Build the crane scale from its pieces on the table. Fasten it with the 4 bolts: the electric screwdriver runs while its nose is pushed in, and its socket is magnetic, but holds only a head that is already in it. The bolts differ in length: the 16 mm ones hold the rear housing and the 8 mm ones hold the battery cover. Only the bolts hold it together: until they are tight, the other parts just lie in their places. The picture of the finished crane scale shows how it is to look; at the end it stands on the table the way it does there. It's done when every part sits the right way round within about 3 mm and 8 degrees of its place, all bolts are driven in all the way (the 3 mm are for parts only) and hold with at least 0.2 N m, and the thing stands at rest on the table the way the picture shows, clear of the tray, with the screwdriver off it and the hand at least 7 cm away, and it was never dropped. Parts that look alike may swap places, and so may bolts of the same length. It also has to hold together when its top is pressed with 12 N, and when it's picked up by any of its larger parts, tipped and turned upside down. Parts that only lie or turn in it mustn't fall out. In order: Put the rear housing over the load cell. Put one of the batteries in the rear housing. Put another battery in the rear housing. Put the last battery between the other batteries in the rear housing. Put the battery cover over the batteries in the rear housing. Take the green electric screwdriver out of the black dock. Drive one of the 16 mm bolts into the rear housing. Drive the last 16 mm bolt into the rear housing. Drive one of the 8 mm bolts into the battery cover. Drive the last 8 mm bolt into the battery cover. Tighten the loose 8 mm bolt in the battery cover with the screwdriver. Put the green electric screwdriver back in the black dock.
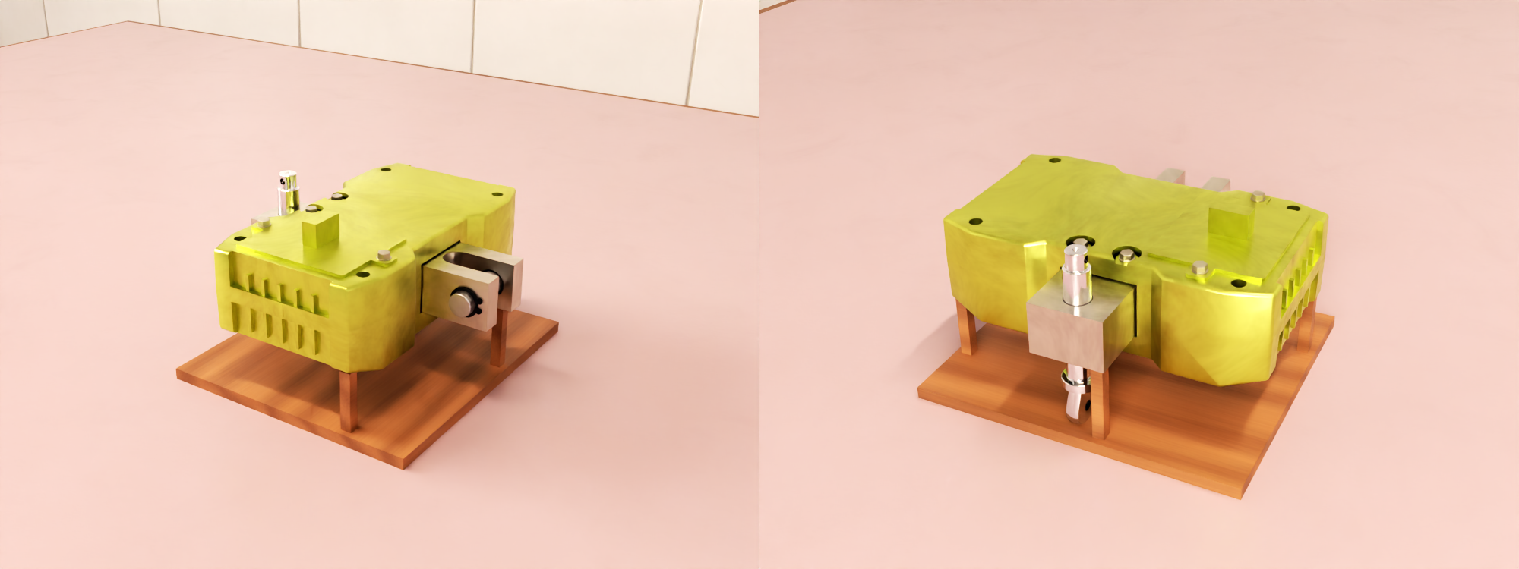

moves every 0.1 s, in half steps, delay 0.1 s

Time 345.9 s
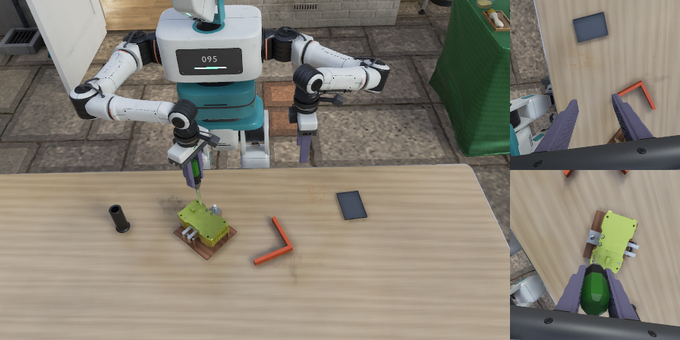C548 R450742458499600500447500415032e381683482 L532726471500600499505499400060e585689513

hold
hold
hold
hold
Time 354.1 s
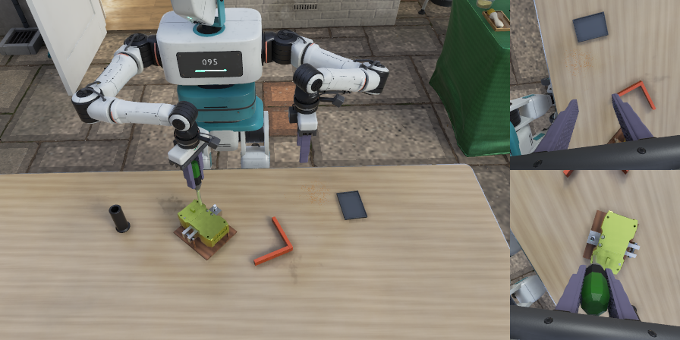C548 R450743458499600501447500415032e381686482 L532726471500600499505499400060e585691513

R473454496
R448460494e459472515
R424474493500500500500e439468526
R410488493
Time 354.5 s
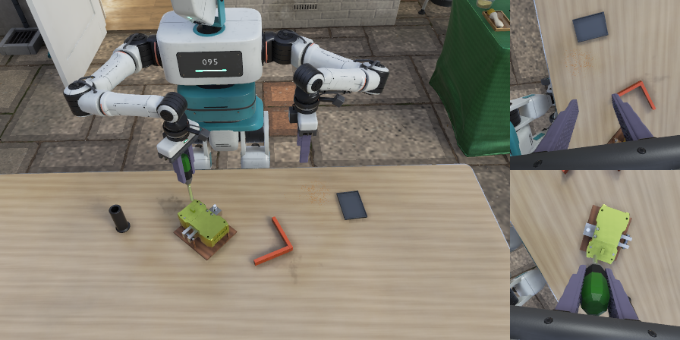C548 R442735457499600500447499415032e376681484 L532726471500600499505499400060e585690513

R401494492
R397494487
R397492487
R402492487
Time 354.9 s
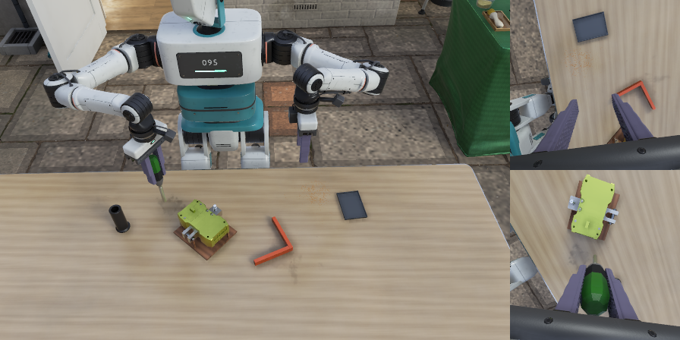C548 R420734454499600500447500415032e360680491 L532726471500600499505499400060e585691513

R402494489
R402498489
R402498489e455500544
R403498491
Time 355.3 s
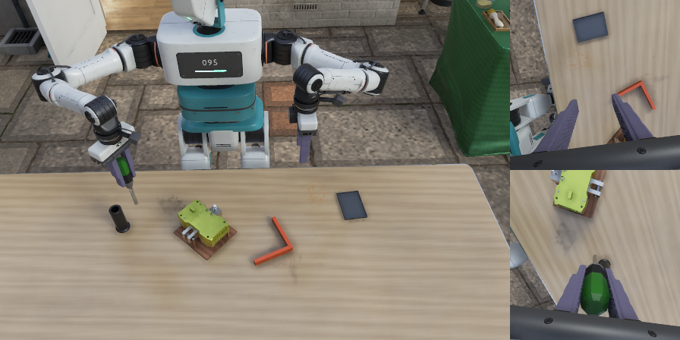C548 R398733452499600500447500415032e348682501 L532726471500600499505499400060e585691513

R420510494
R442530495
R467550496
R491564499
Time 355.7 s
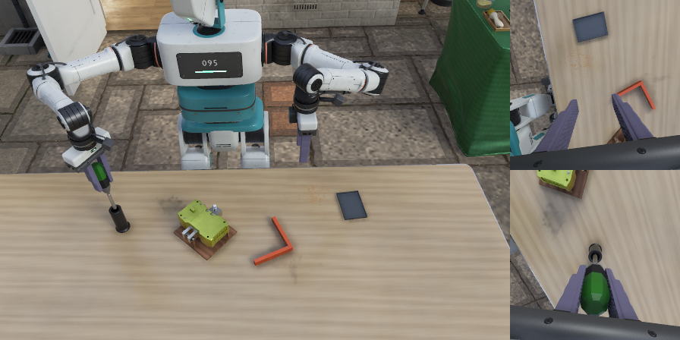C548 R382738450499600500447499415032e340684509 L532726471500600499505499400060e585691513

R502568499
R500566500
R500552500
R502532499
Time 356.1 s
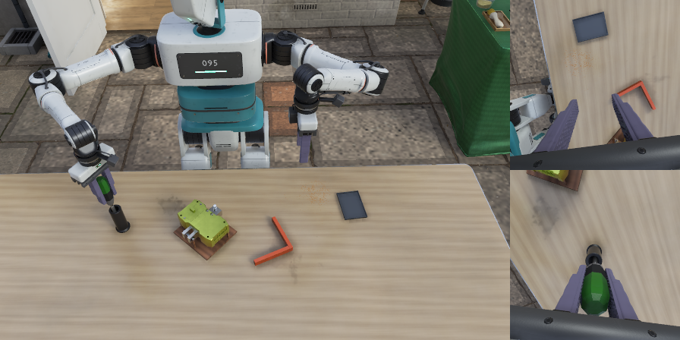C548 R381753450498600500447499415032e339689510 L532726471500600499505499400060e585691513

R503514501
hold
hold
hold
hold
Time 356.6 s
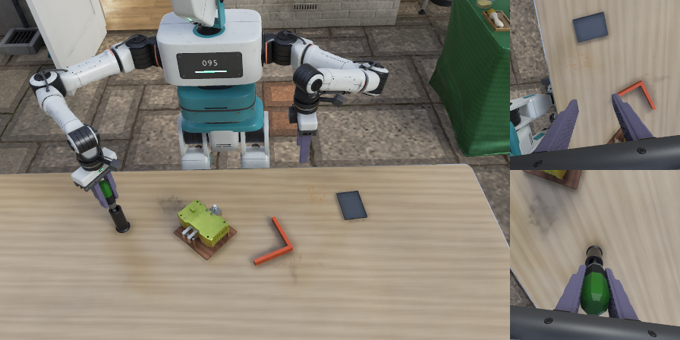C548 R382756450498600500447499415032e339691510 L532726471500600499505499400060e585691513

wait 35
R500502500
R499510503
R499518503
R501522502
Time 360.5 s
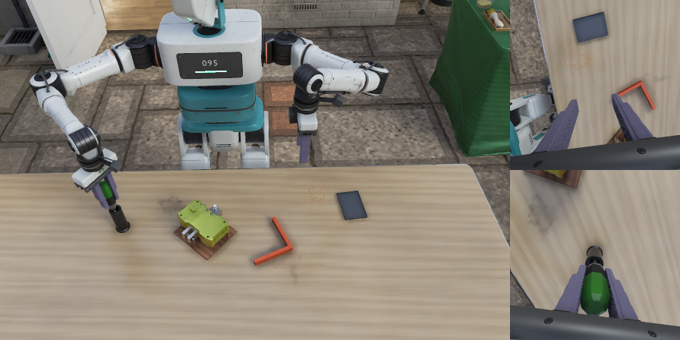C548 R382758451498600500447499415032e339691510 L532726471500600499505499400060e585691513

R503520501
R503514501e499498503
R500508500
R500504500
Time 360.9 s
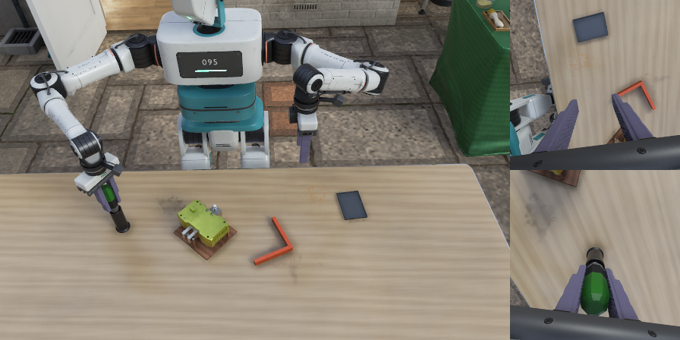C548 R382762451499600500447499415032e338693510 L532726471500600499505499400060e585690513

R498504501500500500500
hold
hold
hold
hold
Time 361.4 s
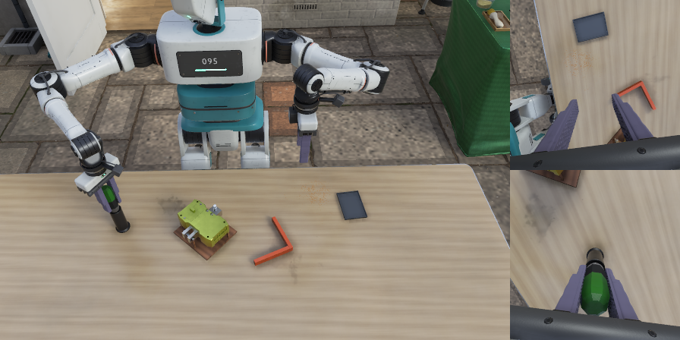C548 R382762451499600500447499415032e338692510 L532726471500600499505499400060e585690513

R497502499501500502528
hold
hold
hold
hold
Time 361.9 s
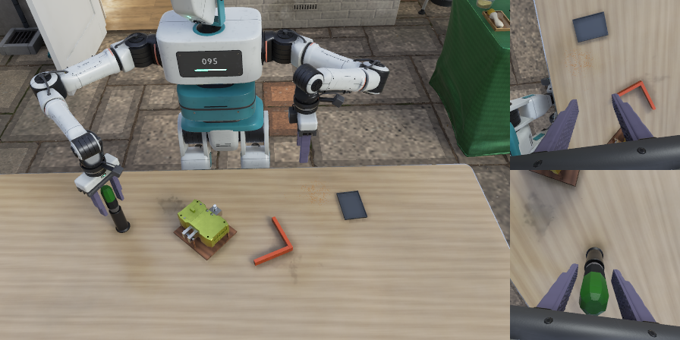C548 R382762450499600500447499415060e339692510 L532726471500600499505499400060e585690513

R501494502
R501482502
R500460500
R502438499
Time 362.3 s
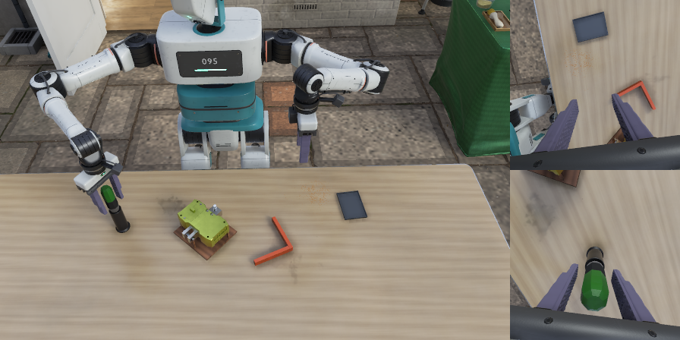C548 R382760451498600500447499415060e339692510 L532726471500600499505499400060e585690513

R504420499
R504412501500500500500
R503412503
R499418503
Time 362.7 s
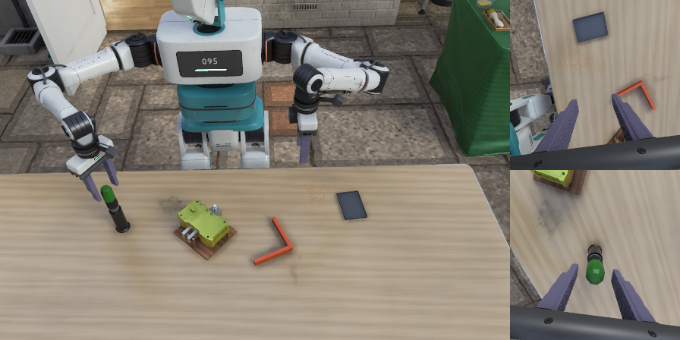C548 R383742451499600499447499415060e339687510 L532726471500600499505499400060e585690513

R496436501
R499458503
R498478501
hold
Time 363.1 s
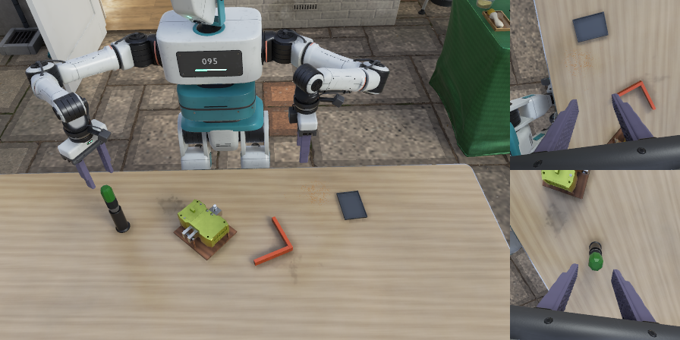C548 R382729451499600500447499415060e340682509 L532726471500600499505499400060e585690513

hold
hold
hold
hold
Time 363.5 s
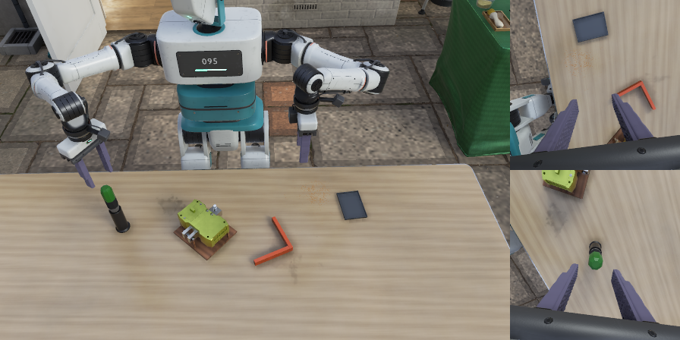C548 R382729451499600500447499415060e340682509 L532726471500600499505499400060e585690513

hold
hold
hold
hold
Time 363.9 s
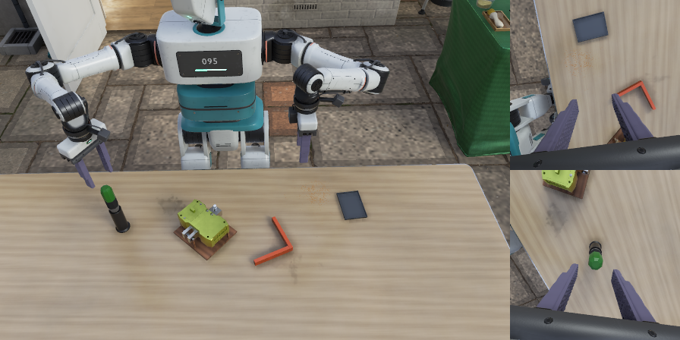C548 R382729451499600500447499415060e340682509 L532726471500600499505499400060e585690513

done
